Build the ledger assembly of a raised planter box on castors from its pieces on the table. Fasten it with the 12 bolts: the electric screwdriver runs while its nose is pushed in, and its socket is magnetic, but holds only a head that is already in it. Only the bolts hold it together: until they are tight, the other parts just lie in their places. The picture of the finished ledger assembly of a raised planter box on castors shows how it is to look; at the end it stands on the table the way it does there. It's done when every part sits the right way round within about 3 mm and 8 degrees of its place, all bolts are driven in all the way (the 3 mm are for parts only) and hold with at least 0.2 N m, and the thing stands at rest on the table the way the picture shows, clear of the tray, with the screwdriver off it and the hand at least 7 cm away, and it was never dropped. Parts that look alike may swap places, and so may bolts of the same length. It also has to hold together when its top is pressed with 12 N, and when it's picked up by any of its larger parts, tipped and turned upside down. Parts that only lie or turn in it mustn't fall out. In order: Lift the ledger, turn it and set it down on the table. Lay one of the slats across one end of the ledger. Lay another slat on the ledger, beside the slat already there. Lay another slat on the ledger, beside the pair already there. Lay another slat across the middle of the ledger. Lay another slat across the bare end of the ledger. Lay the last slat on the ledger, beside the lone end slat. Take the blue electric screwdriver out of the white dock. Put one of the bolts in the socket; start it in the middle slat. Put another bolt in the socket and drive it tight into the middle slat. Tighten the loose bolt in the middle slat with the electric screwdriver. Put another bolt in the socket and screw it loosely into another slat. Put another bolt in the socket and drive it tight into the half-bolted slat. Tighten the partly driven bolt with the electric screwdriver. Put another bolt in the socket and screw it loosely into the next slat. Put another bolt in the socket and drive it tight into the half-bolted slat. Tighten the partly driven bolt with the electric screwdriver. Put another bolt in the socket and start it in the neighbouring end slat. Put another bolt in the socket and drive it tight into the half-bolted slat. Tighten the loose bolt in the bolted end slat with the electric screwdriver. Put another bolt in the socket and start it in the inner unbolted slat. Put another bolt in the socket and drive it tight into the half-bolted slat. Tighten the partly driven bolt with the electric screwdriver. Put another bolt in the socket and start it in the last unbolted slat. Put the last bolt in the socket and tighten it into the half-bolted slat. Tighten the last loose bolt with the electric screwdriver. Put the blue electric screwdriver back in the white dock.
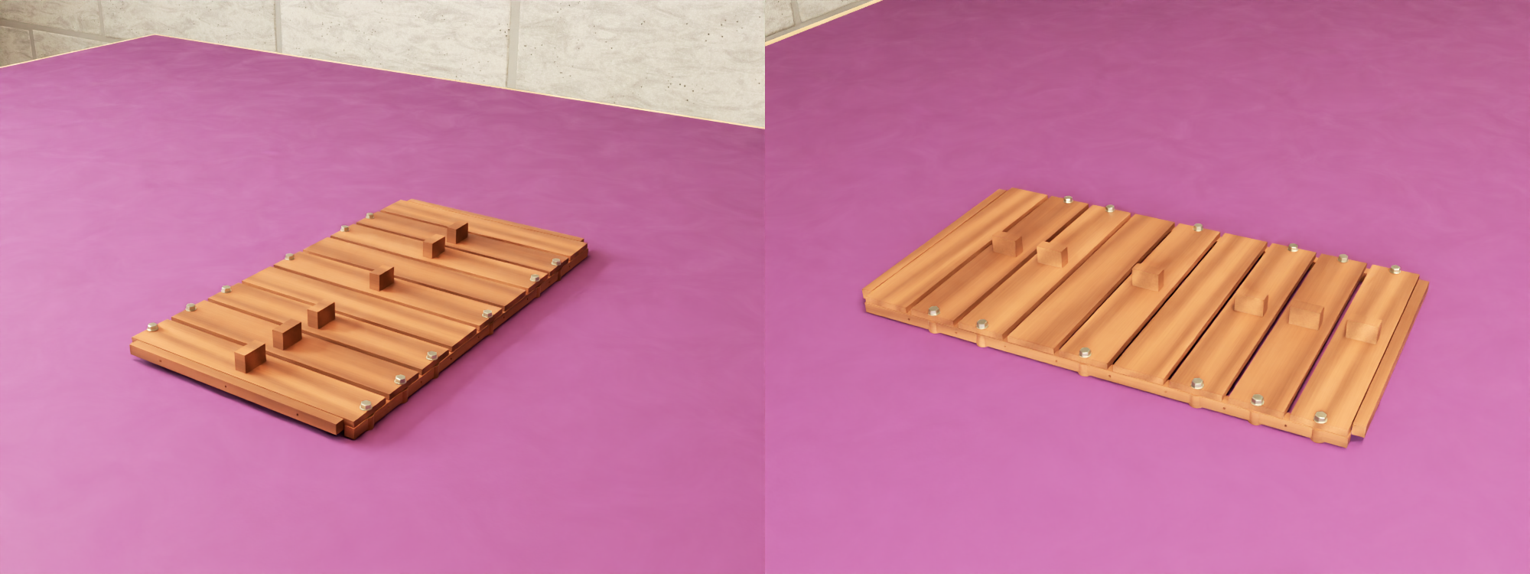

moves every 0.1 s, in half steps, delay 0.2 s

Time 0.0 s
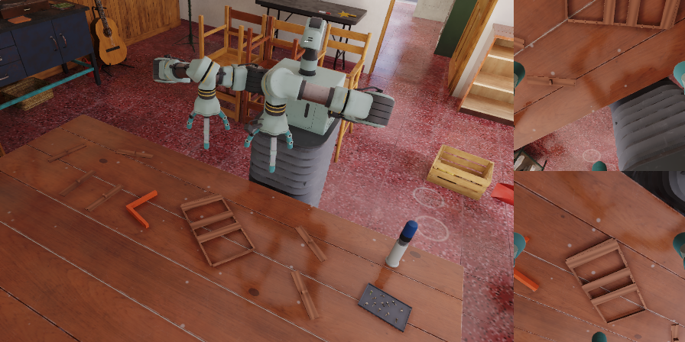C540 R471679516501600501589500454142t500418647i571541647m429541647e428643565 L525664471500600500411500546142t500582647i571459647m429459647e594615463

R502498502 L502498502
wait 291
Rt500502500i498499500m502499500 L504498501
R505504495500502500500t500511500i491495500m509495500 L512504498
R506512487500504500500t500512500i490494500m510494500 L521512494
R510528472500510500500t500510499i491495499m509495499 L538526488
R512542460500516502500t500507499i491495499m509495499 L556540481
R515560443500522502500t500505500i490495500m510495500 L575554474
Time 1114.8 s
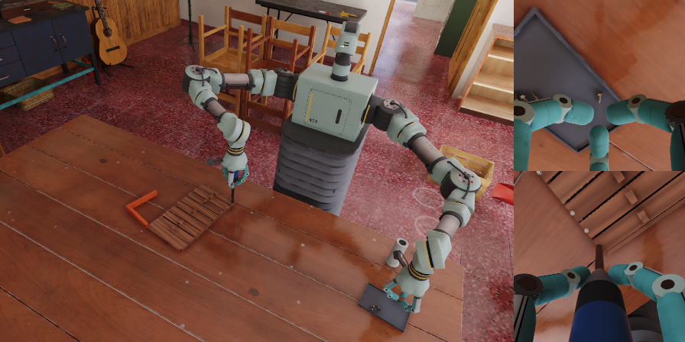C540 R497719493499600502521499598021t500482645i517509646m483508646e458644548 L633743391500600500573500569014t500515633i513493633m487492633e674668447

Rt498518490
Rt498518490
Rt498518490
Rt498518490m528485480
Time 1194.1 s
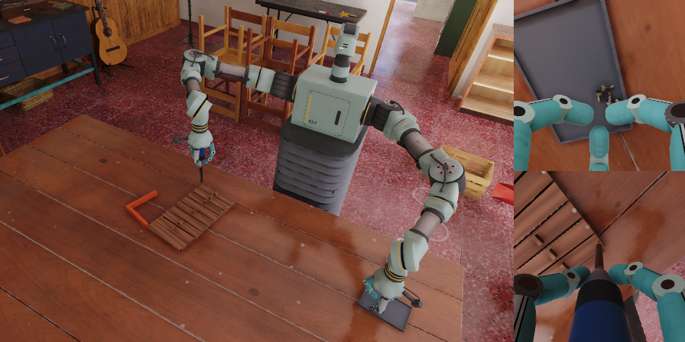C540 R463715517500600501521499598021t500482646i517509646m483508646e452643586 L615743389500600500464500407014t500515633i513493633m487492632e655655440

Rt498518490
Rt498518490
Rt498518490
Rt498518490
Rt498518490
Rt498518490
Rt498518490
Rt498518490
Rt498518490
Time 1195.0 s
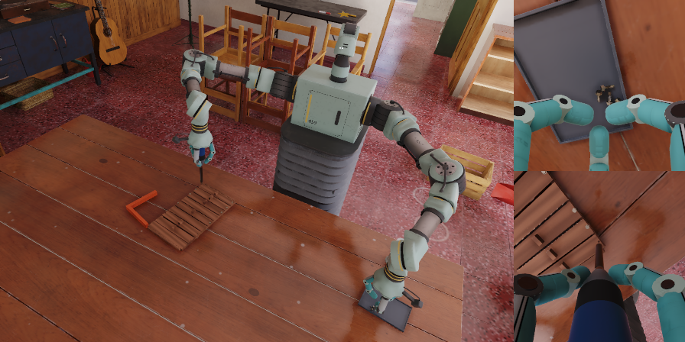C540 R463715517500600501521499598021t500482646i517509646m483508646e452643586 L615743389500600500464500407014t500515633i513493633m487492632e655655440

Rt498518490
Rt498518490
R502498502t498518490
R500502500t498518490
R498506500t498518490
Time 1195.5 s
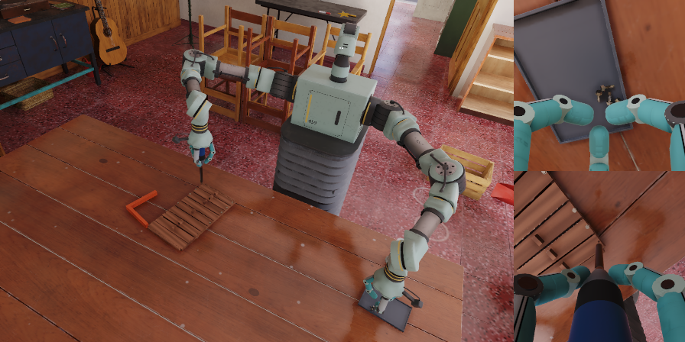C540 R463715517500600501521499598021t500482646i517509646m483508646e452643586 L615743389500600500464500407014t500515633i513493633m487492632e655655440

R498504500t498518490
Rt498518490
R500498502t498518490
Rt498518490
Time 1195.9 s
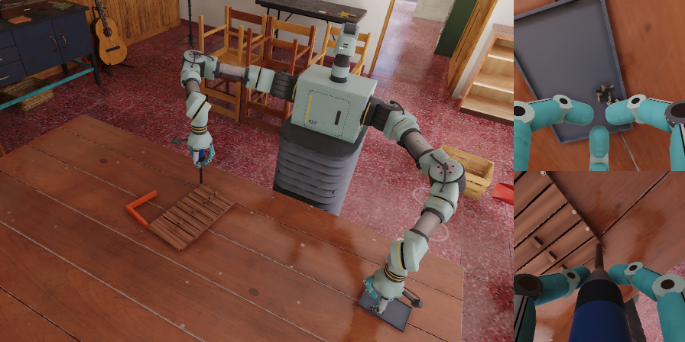C540 R463716517500600501521499598021t500482646i517509646m483508646e452644586 L615743389500600500464500407014t500515633i513493633m487492632e655655440

R502500502t498518490
R502500502t498518490
R502502502t498518490
Rt498518490
R502498502t498518490
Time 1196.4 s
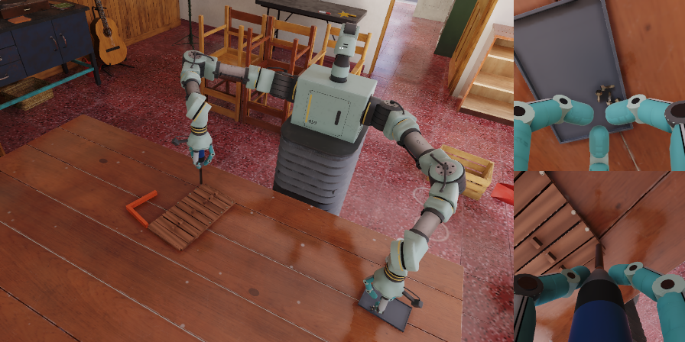C540 R463717517500600501521499598021t500482646i517509646m483508646e452644586 L615743389500600500464500407014t500515633i513493633m487492632e655655440

Rt498518490
Rt498518490
Rt498518490
Rt498518490
Rt498518490
Rt498518490
Rt498518490
Rt498518490
Rt498518490
Rt498518490
Rt498518490
Rt498518490
Rt498518490
Rt498518490
Rt498518490
Rt498518490
Rt498518490
Rt498518490
Rt498518490
Rt498518490
Rt498518490
Rt498518490
Rt498518490
Rt498518490
Rt498518490
Rt498518490
Rt498518490
Rt498518490
Rt498518490
Rt498518490
Rt498518490
Rt498518490
Rt498518490
Rt498518490
Rt498518490
Rt498518490
Rt498518490
Rt498518490
Rt498518490
Rt498518490
Rt498518490
Rt498518490
Rt498518490
Rt498518490
Rt498518490
Rt498518490
Rt498518490
Rt498518490
Rt498518490
Rt498518490
Rt498518490
Rt498518490
Rt498518490
Rt498518490
Rt498518490
Rt498518490
Rt498518490
Rt498518490
Rt498518490
Rt498518490
Rt498518490
Rt498518490
Rt498518490
Rt498518490
Rt498518490
Rt498518490
Rt498518490
Rt498518490
Rt498518490
Rt498518490
R503496504t498518490
R503498504t498518490
R503500504t498518490
R502502502t498518490i472485480
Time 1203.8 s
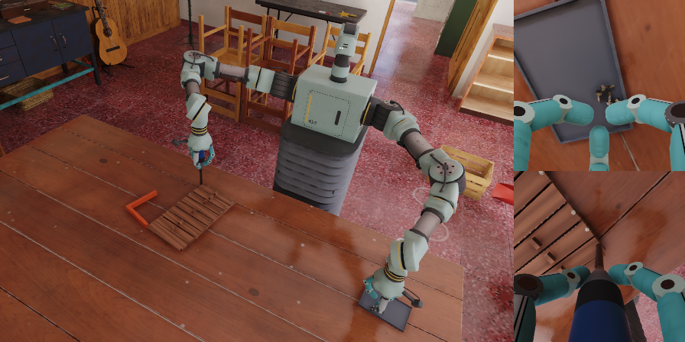C540 R463717517500600501521499598021t500482646i517509646m483508646e452644586 L615743389500600500464500407014t500515633i513493633m487492632e655655440

Rt498518490
Rt498518490m530486479
R502498502t498518490i472486480
Rt498518490
